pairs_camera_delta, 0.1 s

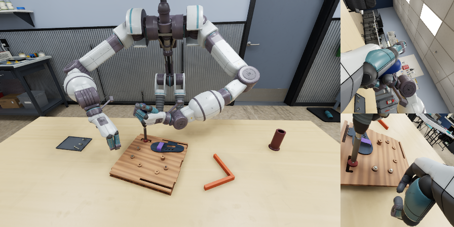R -267 156 719, 3 86 52, 65 38 -66, 2, tips 24 42 134, 27 75 135, 9 55 92. L -179 -39 703, -86 -51 4, 33 -49 80, 0, tips 86 -117 98, 31 -42 88, 7 -42 73. Base. Camera 550, -3 -85 -52

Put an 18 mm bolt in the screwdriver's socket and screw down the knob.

R: position x=+0 y=+0 z=+0 grip=+1 thumb thumb_x=+0 thumb_y=+0 thumb_z=-1 index index_x=+0 index_y=+0 index_z=+0 middle middle_x=+0 middle_y=+0 middle_z=+0 | L: position x=-4 y=+1 z=+3 rotation rx=-0.6 ry=+0.8 rz=-1.2 thumb thumb_x=-2 thumb_y=-1 thumb_z=+0 index index_x=+0 index_y=-1 index_z=-6 middle middle_x=+0 middle_y=-4 middle_z=-3 | base forward=+0 left=+0 turn_left=+0.0
